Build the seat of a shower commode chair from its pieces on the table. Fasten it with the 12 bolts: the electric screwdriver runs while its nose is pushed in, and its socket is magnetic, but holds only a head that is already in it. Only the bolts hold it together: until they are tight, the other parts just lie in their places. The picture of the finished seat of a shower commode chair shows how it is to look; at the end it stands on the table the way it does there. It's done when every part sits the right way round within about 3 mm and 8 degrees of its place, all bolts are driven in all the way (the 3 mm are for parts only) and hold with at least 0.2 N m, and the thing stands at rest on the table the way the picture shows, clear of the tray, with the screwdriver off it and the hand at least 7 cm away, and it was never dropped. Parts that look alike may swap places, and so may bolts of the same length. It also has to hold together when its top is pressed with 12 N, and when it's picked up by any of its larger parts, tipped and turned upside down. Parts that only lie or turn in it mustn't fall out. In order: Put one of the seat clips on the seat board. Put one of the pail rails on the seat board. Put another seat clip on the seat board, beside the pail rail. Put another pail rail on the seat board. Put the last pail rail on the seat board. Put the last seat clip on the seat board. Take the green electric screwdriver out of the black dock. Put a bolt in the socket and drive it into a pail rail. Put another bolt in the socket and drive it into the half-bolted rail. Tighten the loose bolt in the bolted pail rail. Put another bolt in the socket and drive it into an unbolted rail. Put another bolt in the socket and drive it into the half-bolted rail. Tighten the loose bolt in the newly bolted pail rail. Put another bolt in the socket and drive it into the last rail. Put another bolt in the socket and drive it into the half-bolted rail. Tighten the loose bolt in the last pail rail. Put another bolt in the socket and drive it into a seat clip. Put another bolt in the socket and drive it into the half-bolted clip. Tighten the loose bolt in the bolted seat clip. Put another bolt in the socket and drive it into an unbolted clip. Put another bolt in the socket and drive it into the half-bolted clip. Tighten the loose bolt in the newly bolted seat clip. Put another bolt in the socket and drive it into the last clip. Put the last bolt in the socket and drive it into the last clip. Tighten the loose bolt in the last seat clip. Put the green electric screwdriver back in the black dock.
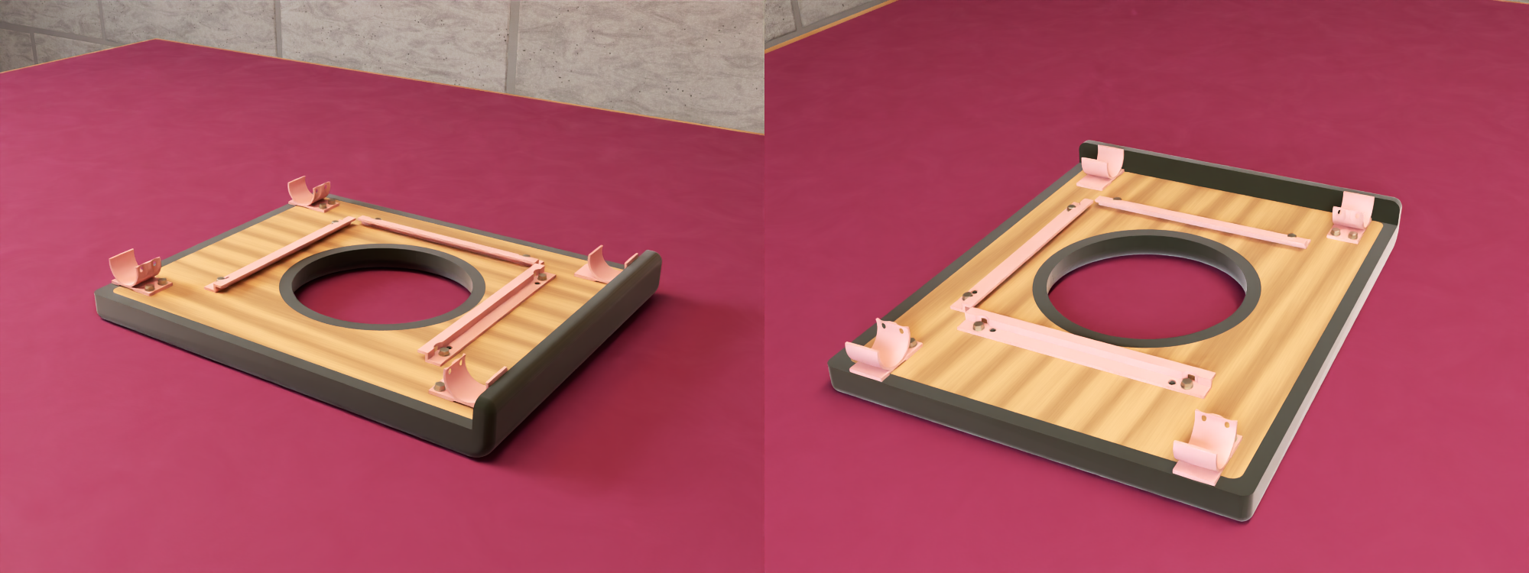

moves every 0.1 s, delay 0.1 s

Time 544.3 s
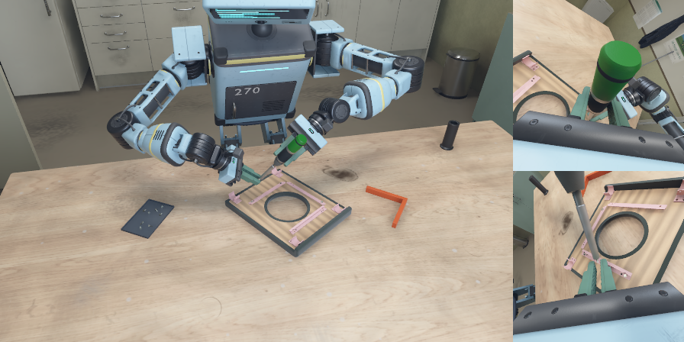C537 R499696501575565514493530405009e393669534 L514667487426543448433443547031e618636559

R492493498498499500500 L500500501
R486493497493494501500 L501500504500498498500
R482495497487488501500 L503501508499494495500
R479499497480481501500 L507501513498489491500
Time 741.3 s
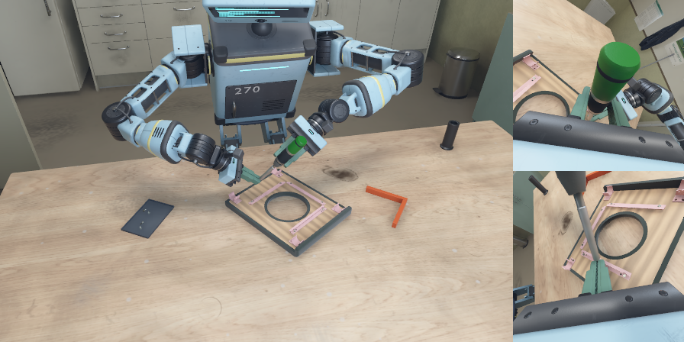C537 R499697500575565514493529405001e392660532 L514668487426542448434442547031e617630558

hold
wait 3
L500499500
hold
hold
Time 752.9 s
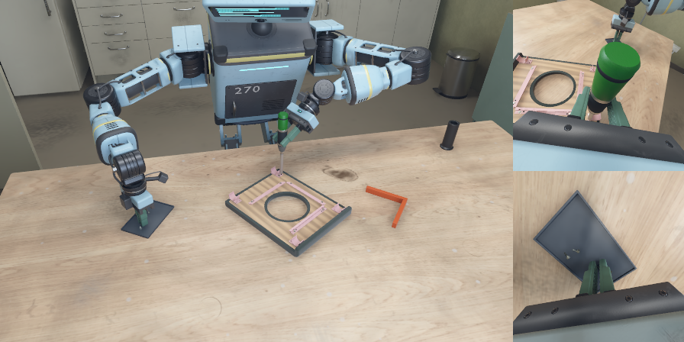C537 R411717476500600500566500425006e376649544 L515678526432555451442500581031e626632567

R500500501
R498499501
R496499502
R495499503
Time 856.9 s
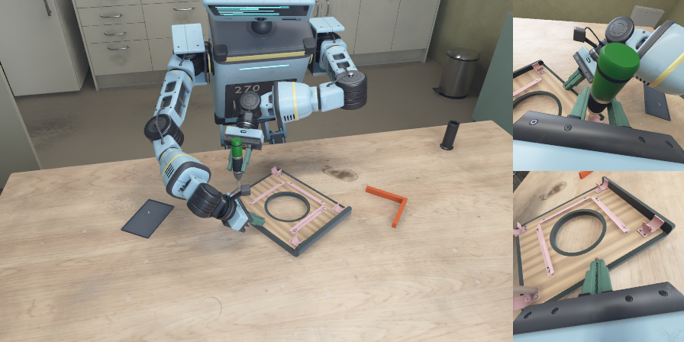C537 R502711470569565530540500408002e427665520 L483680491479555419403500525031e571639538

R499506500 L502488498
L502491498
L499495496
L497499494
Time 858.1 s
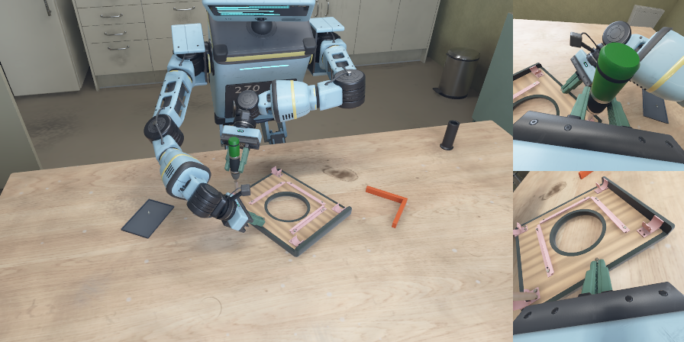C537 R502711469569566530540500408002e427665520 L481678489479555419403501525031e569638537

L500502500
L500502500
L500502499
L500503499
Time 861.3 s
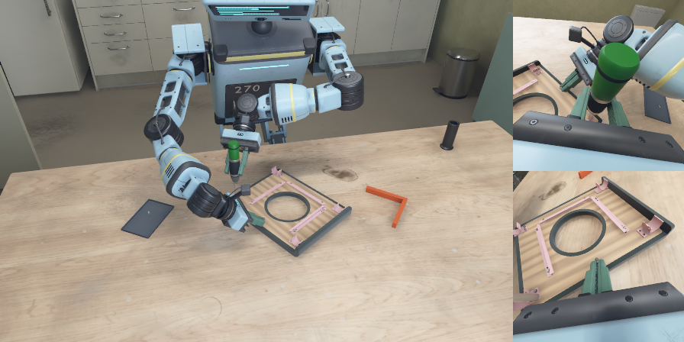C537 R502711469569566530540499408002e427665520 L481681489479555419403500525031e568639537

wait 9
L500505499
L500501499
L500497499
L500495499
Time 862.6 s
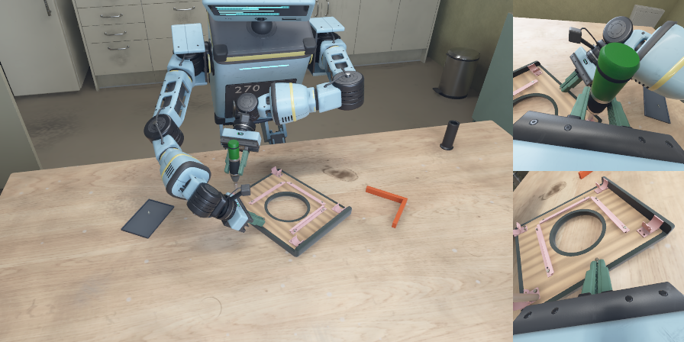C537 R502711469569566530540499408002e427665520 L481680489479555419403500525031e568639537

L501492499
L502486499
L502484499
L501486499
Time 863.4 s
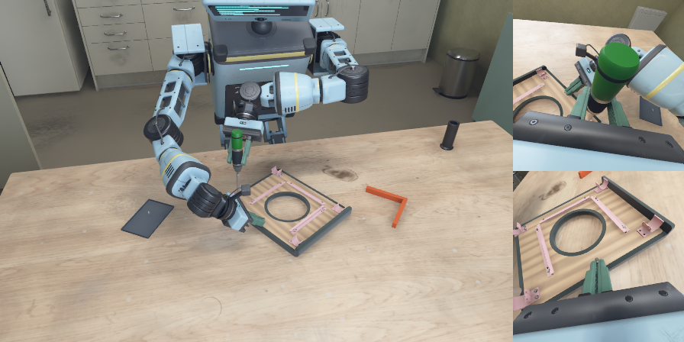C537 R501710470569566530540500408002e426665520 L485670488482559422402495519031e572633538

R498474511503505501500 L534493498517480510500
R496477522506510502500e462495507 L536496497517478510500
R494482531508514502500 L535497495515478509500
R492485538510516502500 L536496495515476508500
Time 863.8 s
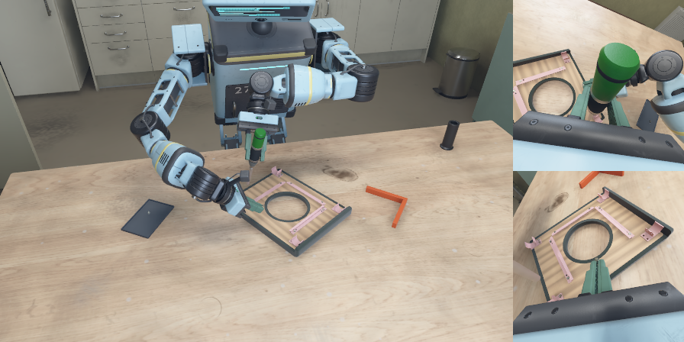C537 R500701478570567525527508404002e411663523 L500668487495575434403480485031e578634539

R492485541512518502500 L538494495515474507500
R493486543513519502500 L539494496514473506500
R493486543512518501500 L538494497513473505500
R498493533509513501500 L528497500510479503500
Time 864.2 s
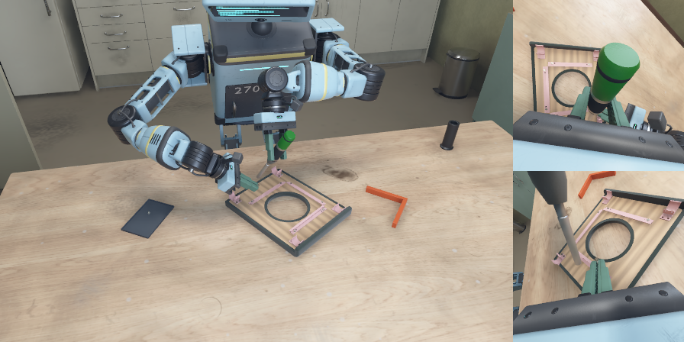C537 R497694496574565516499525403002e393661532 L517665485509588453419479445031e582632540

R505501519505507500500e492496505 L516502502506486501500
R508505507503503500500 L506505502502493500500e498506499
R507505501 L500505502
R504504500 L498504502500500500500
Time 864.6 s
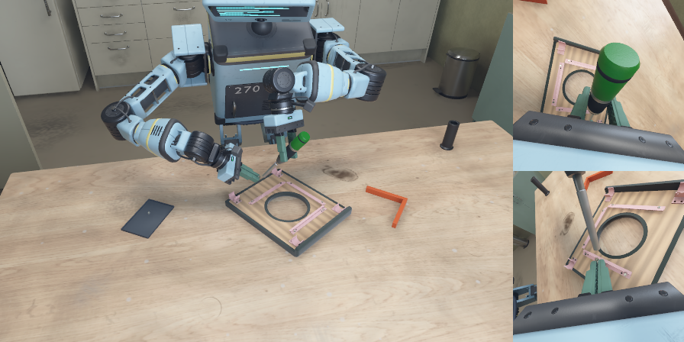C537 R499696501575565515493530405002e391661533 L521667486514590459428481433031e582634539

R501501500
R500500500
hold
hold
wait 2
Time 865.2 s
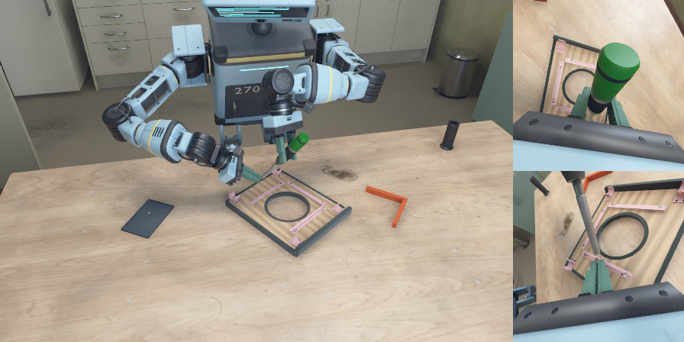C537 R499696501575565515493530405002e392661532 L520667486514590459428481434031e582634539

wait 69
L499499501
L498499503
L498499504
L498501504
L498502503
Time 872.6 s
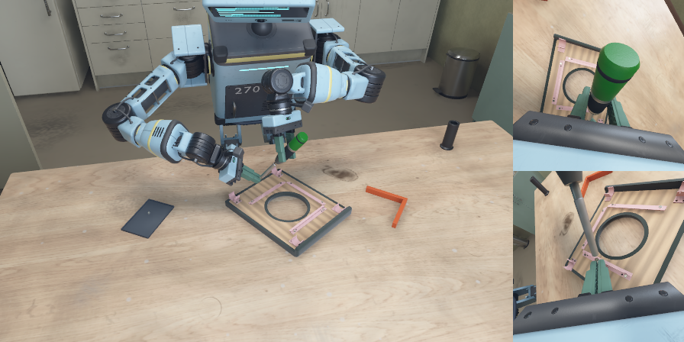C537 R499696501575565515493530405002e392661532 L520668487514590459428481434031e581635539

L498503501
L499502501
L499502501
hold
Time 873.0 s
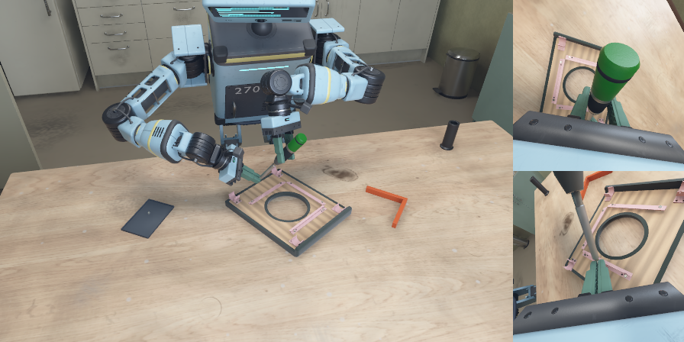C537 R499696501575565515493530405002e392661532 L519669488514590459428481434031e581635539

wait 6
L499499499
L500499499
L501499500
L502499502500499500500
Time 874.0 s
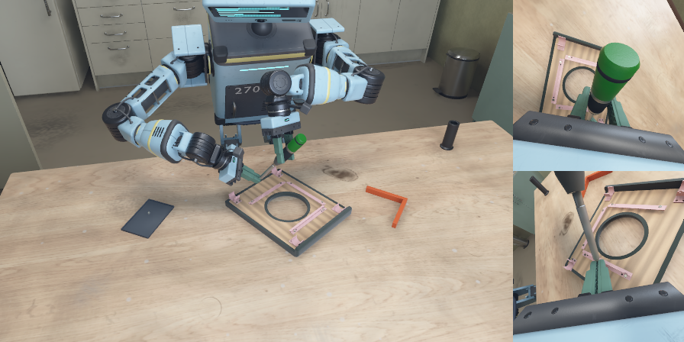C537 R499696501575565514493530405002e392661532 L519669487514590459428481434031e581635539

L500499503
L499498502
L497498501
L497499500499502501500
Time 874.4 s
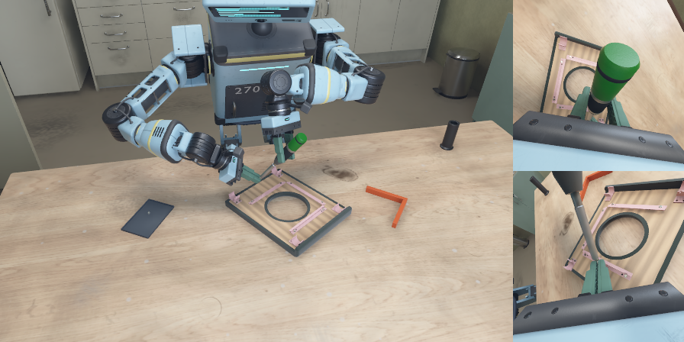C537 R499696501575565515493530405002e392661532 L519669488514590459428481433031e581635539

L498500499495508503500
L499500499492513505500
L499500499491516506500
L497499499491516506500
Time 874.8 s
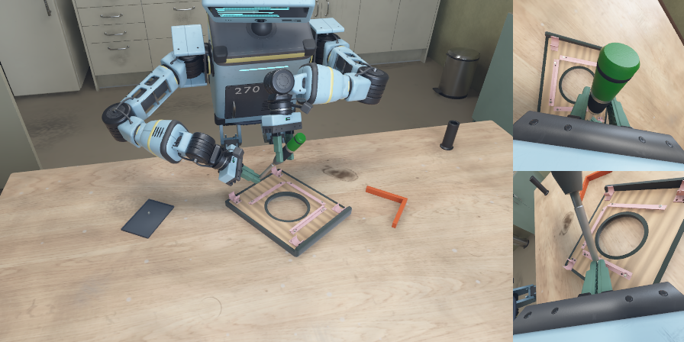C537 R499696501575565515493530405002e392661532 L518668488504587451421472445031e588637541

L497499499491516506500
L497499499491516506500
L497499499491515506500
L497499500490515506500
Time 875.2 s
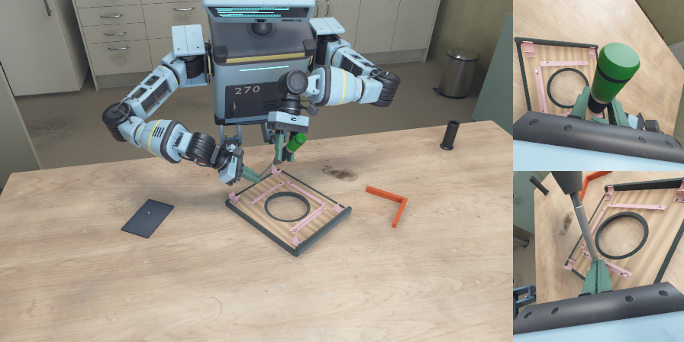C537 R499696501575565515493530405001e392661532 L517668487483579441414459470031e598642545

L497499501490516506500
L498499501491516506500
R500499500 L498499501491516505500
L498499501490515505500
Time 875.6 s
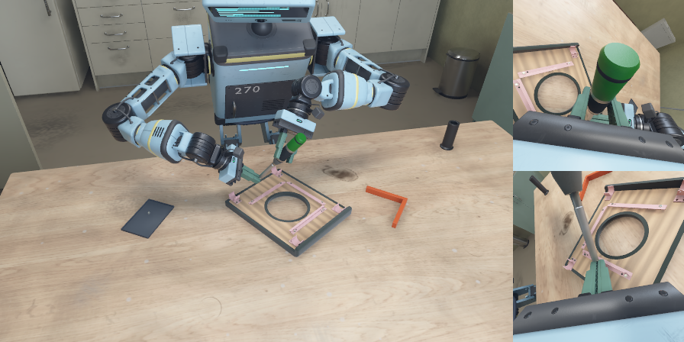C537 R499696501575565515493530405002e392661532 L516668487462568437414449497031e607648551

L498499500490515506500
L498498500491516506500
L498499500491516506500
L498499501491516506500
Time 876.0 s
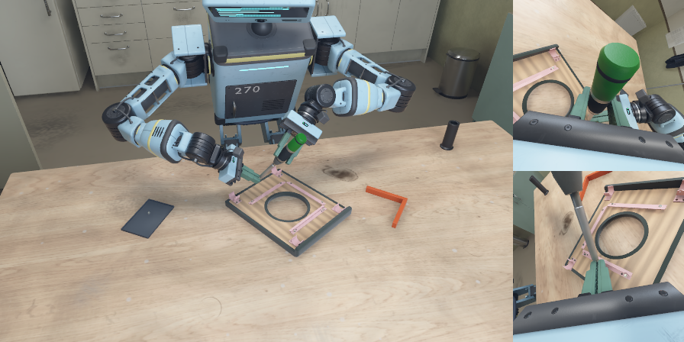C537 R499696501575565515493530405002e392661532 L515667487440553440423443527031e614652557

L498499502491516505500
L498499501492513505500
L499499500495507503500
hold
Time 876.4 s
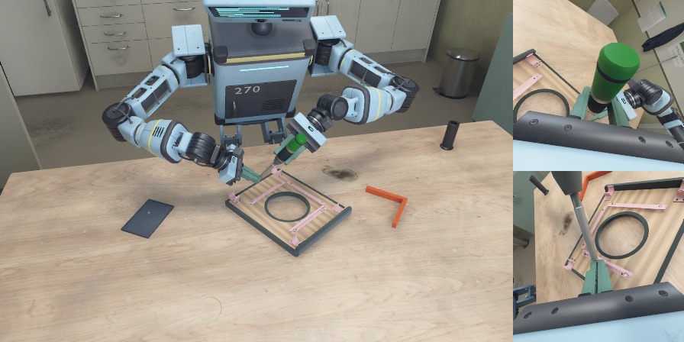C537 R499696501575565515493530405002e392661532 L515667487427542447433442546031e618654560

L500500500
L500500500
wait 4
L500499499
L501499498
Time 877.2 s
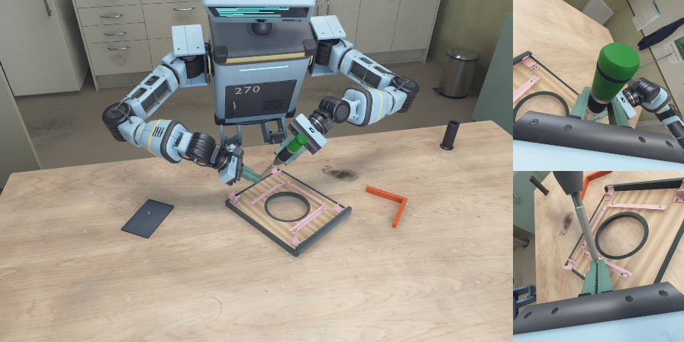C537 R499696501575565515493530405002e392661532 L515667487426542447433442547031e617654560

L501500500
L501500502
L500499502
L499498501
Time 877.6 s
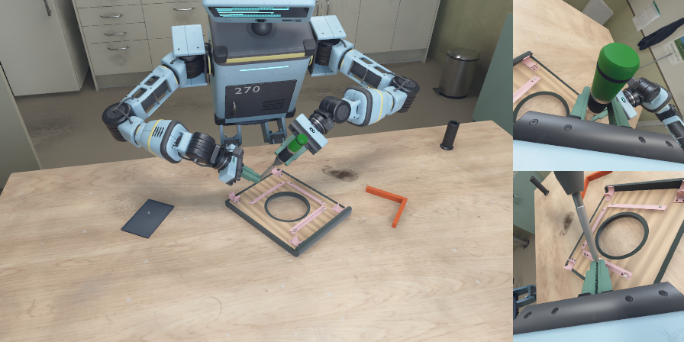C537 R499696501575565515493530405002e392661532 L515667487427542447433442547031e618654561

L497498500
L498499499501499499500
L500501499505493497500
L502502500508487496500
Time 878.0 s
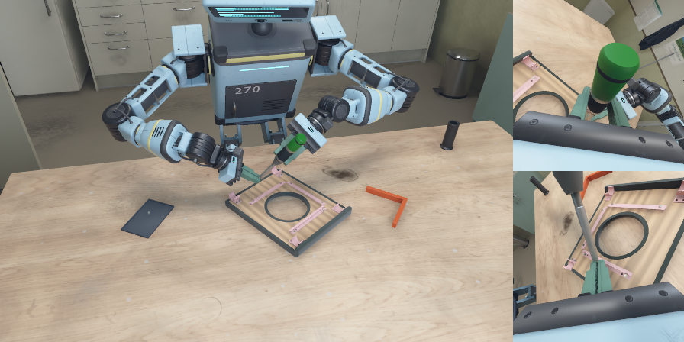C537 R499696501575565515493530405002e392661532 L515667487432547444428442539031e617654559

L502502500509484495500
L502501500509484494500
L502501500510484494500
L502501500510484494500
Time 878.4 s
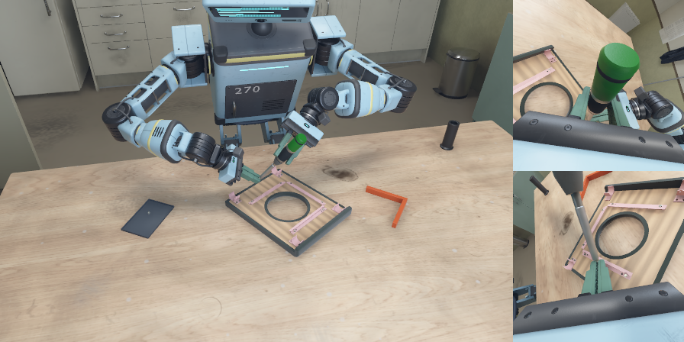C537 R499696501575565515493530405002e392661532 L516667487448558438418445517031e612651555

L502501500510484494500
L502502500510484494500
L502502500509484495500
L502501501509484495500
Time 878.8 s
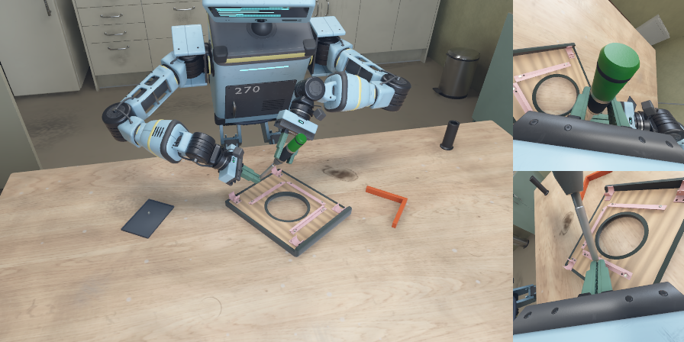C537 R499696501575565515493530405002e392661532 L516668487468571437413451489031e604646549

L502501502510484494500
L502501502510485494500
L502501501510485494500
L502501501510484494500
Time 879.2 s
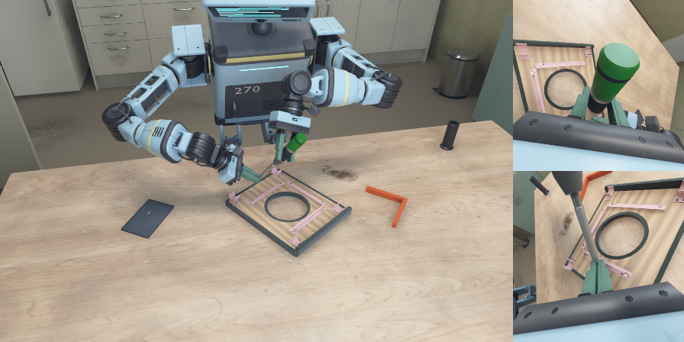C537 R499696501575565515493530405002e392661532 L518668487489581443415462463031e595641544

L502500502509484494500
L502500502509484494500
L502500502510484494500
L502500502509487495500
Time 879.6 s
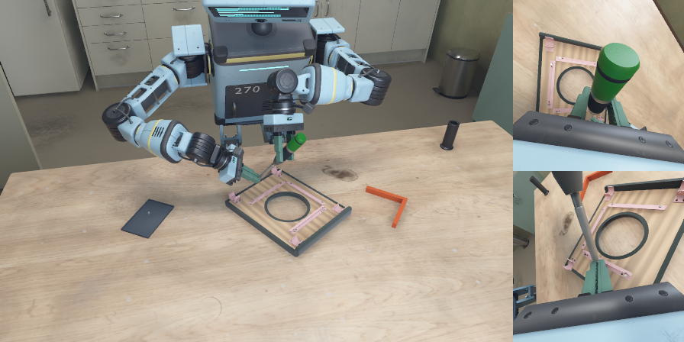C537 R499696501575565515493530405002e392661532 L519669488509589455424476439031e584637540

L501500501505493497500
L501499500
hold
hold
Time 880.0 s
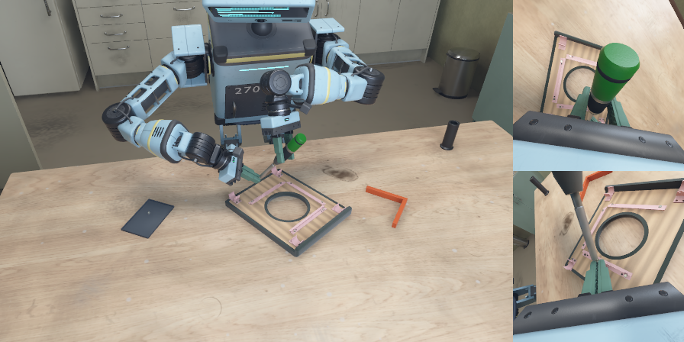C537 R499696501575565515493530405002e392661532 L519669488514590460428481433031e581635539

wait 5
L501499500
hold
L500499500
hold
hold
hold
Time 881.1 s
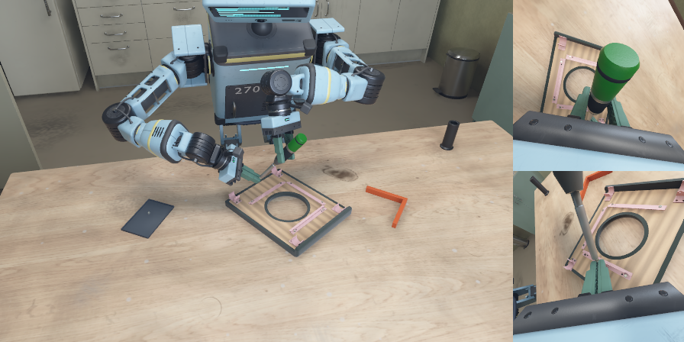C537 R499696501575565515493530405002e392661532 L519669488514590460428481433031e581635539

hold
hold
hold
L500498500
L501498500
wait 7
L500498500
L502496499
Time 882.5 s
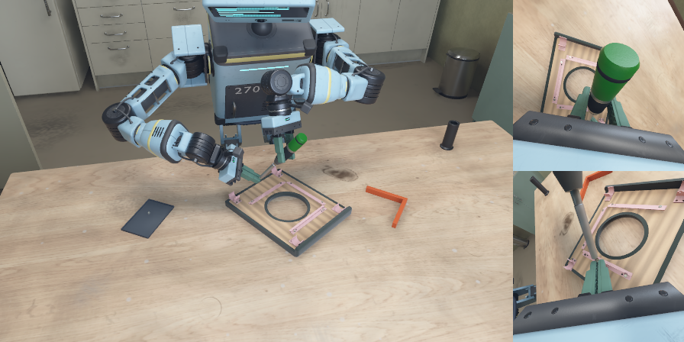C537 R499696501575565515493530405002e392661532 L519668488514590460428481433031e581635539

L503494498
L503495498
L502497499
R500501500
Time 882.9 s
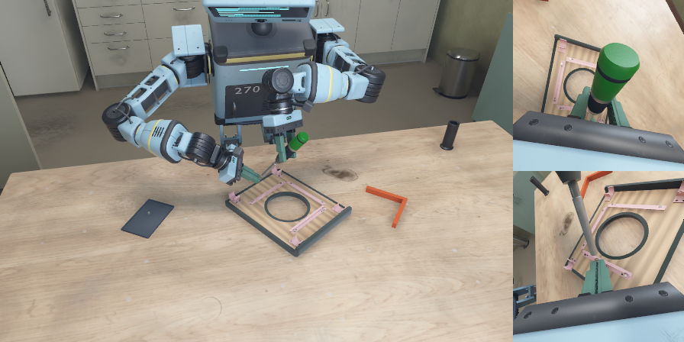C537 R499696501575565515493530405002e392661532 L520667487514590460428481433031e582634539

L501498500
hold
L500499500
hold
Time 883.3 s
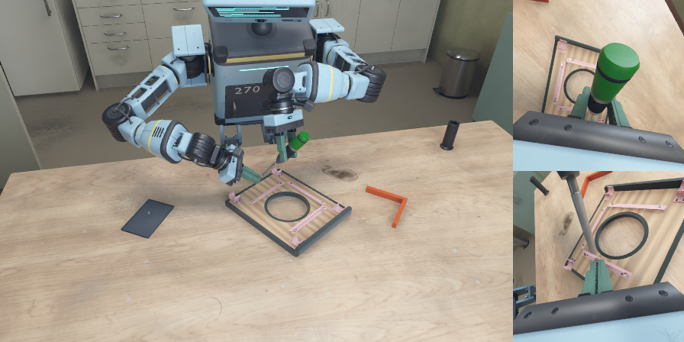C537 R499696501575565515493530405002e392661532 L521667487514590460428481433031e582634540

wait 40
L499499501
L497501501499499500500
L495502501
L495503502499500500500
R500499500 L497503502
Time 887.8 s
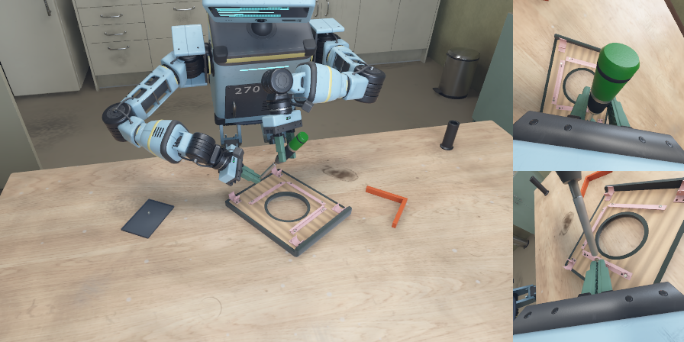C537 R499696501575565515493530405002e392661532 L519667487514590459428481433031e581635539

L498502501
L499501501
L499501501
L499501501
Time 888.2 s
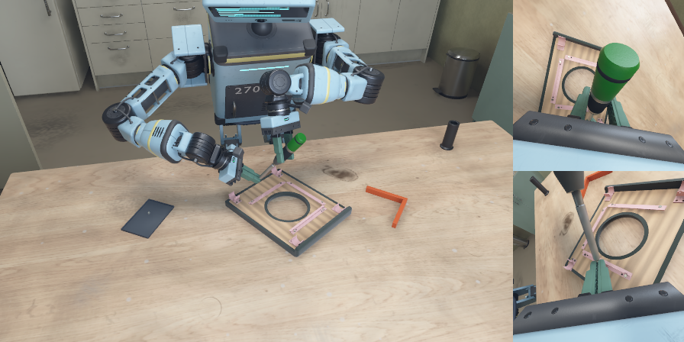C537 R499696501575565515493530405002e392661532 L519669488514590458428480433031e581635539

hold
hold
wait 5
L500499499
L500500500
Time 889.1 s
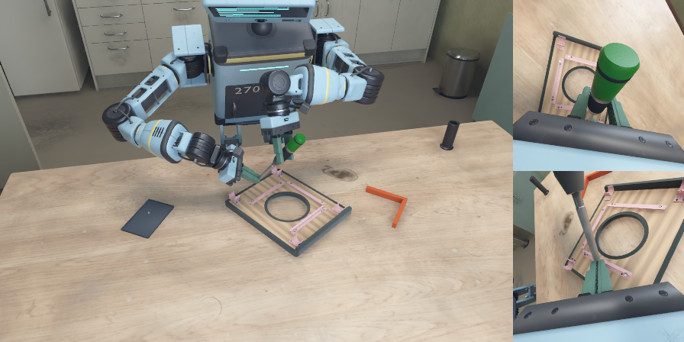C537 R499696501575565515493530405002e392661532 L518669487514590459428480433031e581635539

L501500502
L500500503
hold
L498499500
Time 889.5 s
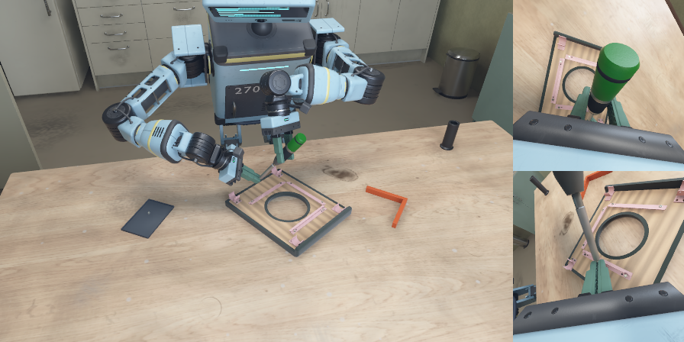C537 R499696501575565515493530405002e392661532 L519669488514590458428480433031e581636539

L497499499500502501500
L497500499496507503500
L498500499492513506500
L498499499491515507500
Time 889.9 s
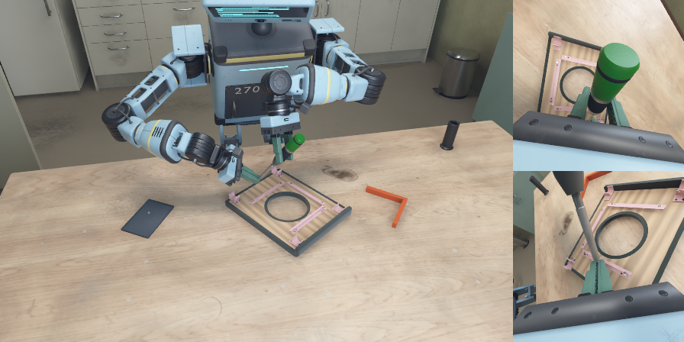C537 R499696501575565515493530405002e392661532 L518669487507587452423474442031e585637540

L498498499491516507500
L496499499491516506500
L496499499491515506500
L497499500491515507500
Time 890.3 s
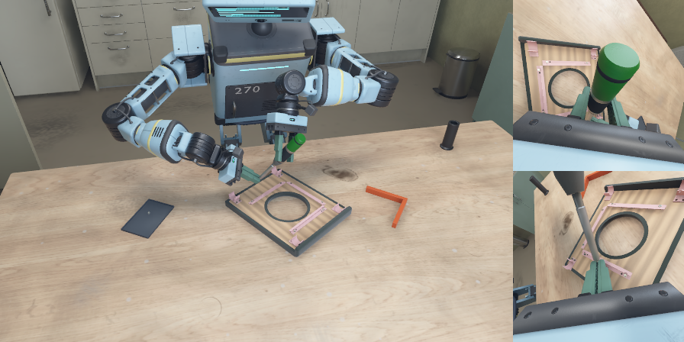C537 R499696501575565515493530405002e392661532 L517669487487580441414461466031e595641544

L497499500491516507500
L497499500491516507500
L496499500491516506500
L496498500491515506500
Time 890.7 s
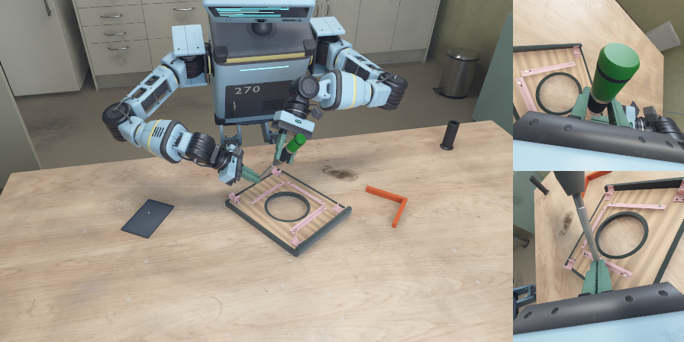C537 R499696501575565515493530405001e392661532 L516668487463568436414450496031e605647549

L497497501490515507500
L497498501490516507500
L497498501491516507500
L497497500491515507500
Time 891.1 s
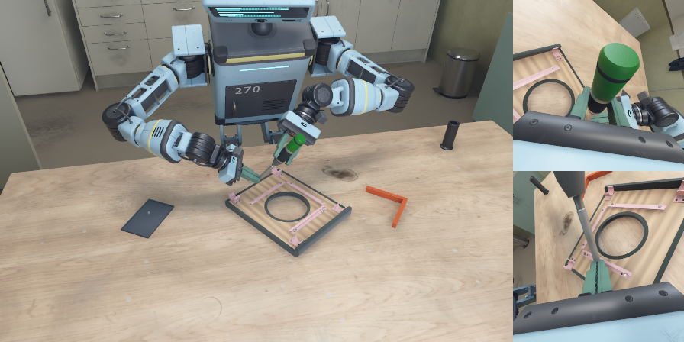C537 R499696501575565515493530405002e392661532 L515668487443555439421444524031e612652555

L497498501491515507500
L498498502491516506500
L498498502492514506500e509499509
L499498500495508504500
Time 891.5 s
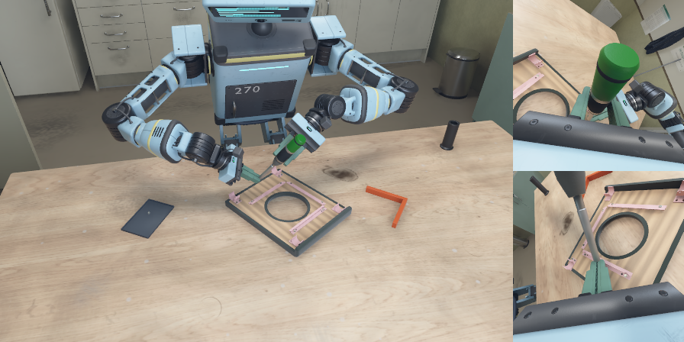C537 R499696501575565515493530405001e392661533 L514667487428543446432442545031e617653560

hold
L500500500
hold
hold
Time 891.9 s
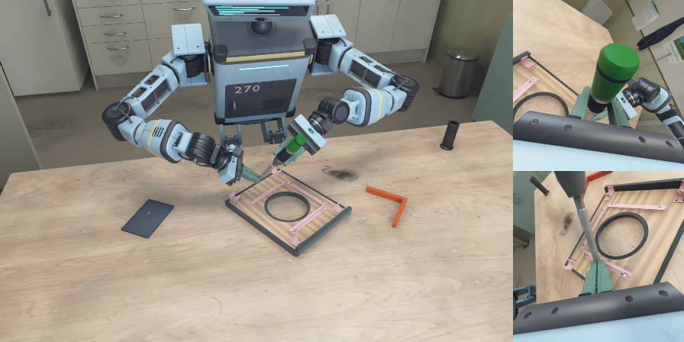C537 R499696501575565515493530405001e392661533 L514667487426541447433442547031e617653560

hold
hold
hold
L500498500
L501498500
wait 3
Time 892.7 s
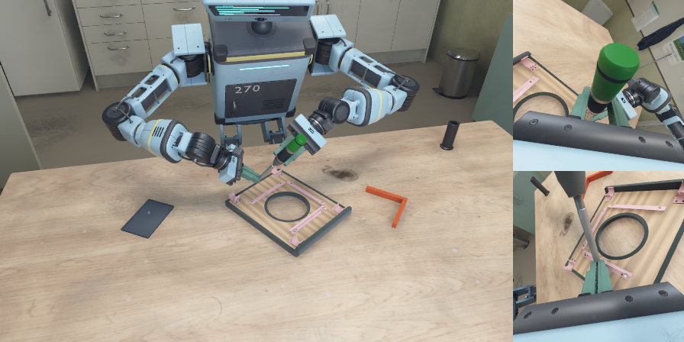C537 R499696501575564514493530405002e392661533 L514667487426541447434442547031e617653560

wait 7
L500499500
L500500500
hold
R500501501500500500514
R500501501500500500508 L500499500
hold
hold
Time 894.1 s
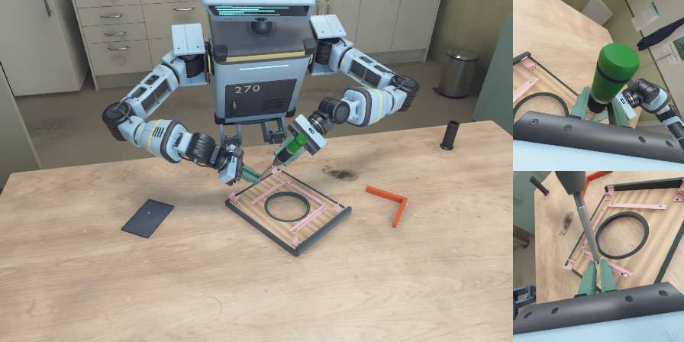C537 R499696501575565514493530405009e392661533 L514667487426541446434442547031e617653560

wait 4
R500499500
R497497499
R493494498499499500500
R487493497494495500500 L501500495499499498500
